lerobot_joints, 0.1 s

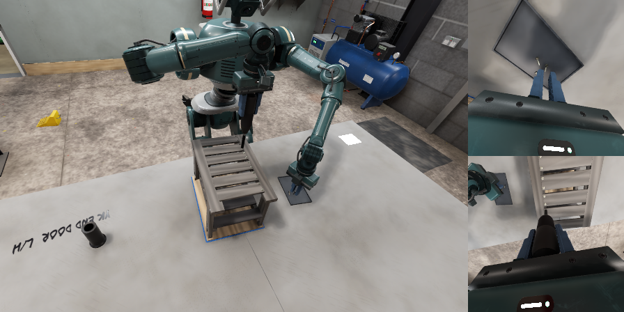R joints 106 33 -80 105 -72 105 -105, 402 -111 364, 0 0 -100, 0 -100 0, 37. L joints 92 10 -131 66 -69 54 157, 537 94 31, 1 1 -100, 95 31 1, 12. Torso joints 395. Base. Camera 914 -435 735, -63 36 -69, 41 90 10
{"right_j1.pos": 106.1, "right_j2.pos": 33.5, "right_j3.pos": -79.5, "right_j4.pos": 104.5, "right_j5.pos": -71.8, "right_j6.pos": 104.9, "right_j7.pos": -105.3, "right_grip.pos": 33, "left_j1.pos": 92.0, "left_j2.pos": 9.8, "left_j3.pos": -131.2, "left_j4.pos": 66.1, "left_j5.pos": -69.0, "left_j6.pos": 54.3, "left_j7.pos": 157.2, "left_grip.pos": 11, "t1.pos": 395.3, "forward.pos": 0.0, "left.pos": 0.0, "turn_left.pos": 0.0}

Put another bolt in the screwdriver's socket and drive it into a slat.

{"right_j1.pos": 107.2, "right_j2.pos": 33.6, "right_j3.pos": -80.6, "right_j4.pos": 104.5, "right_j5.pos": -70.9, "right_j6.pos": 104.2, "right_j7.pos": -105.4, "right_grip.pos": 0, "left_j1.pos": 92.1, "left_j2.pos": 9.8, "left_j3.pos": -131.2, "left_j4.pos": 66.1, "left_j5.pos": -68.9, "left_j6.pos": 54.4, "left_j7.pos": 157.2, "left_grip.pos": 11, "t1.pos": 394.5, "forward.pos": 0.0, "left.pos": -0.1, "turn_left.pos": 0.0}
